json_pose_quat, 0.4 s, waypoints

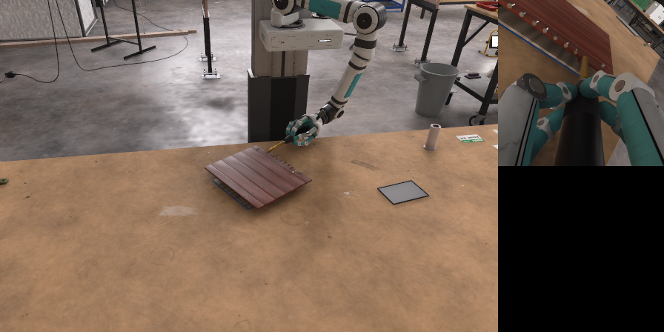R 375 -28 56, 50 -84 -21, -85 -43 -30, 27, tips 0 -20 146, 18 -12 146, 16 16 146, -9 21 146, -21 -2 145. Base. Camera 1743 -397 864, -82 11 -56, 14 99 0
{"arm": {"position": [0.375, -0.028, 0.056], "rotation": [0.220, 0.608, -0.484, 0.590], "gripper": 0.027, "thumb": [0.000, -0.020, 0.146], "index": [0.018, -0.012, 0.146], "middle": [0.016, 0.016, 0.146], "ring": [-0.009, 0.021, 0.146], "little": [-0.021, -0.002, 0.145]}, "base": [0.000, 0.000, 0.000]}

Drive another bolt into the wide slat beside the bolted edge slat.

{"arm": {"position": [0.377, -0.031, 0.053], "gripper": 0.013, "thumb": [-0.001, 0.004, 0.131], "index": [-0.012, 0.004, 0.124], "middle": [-0.006, -0.010, 0.123], "ring": [0.008, -0.009, 0.123], "little": [0.012, 0.003, 0.121]}}
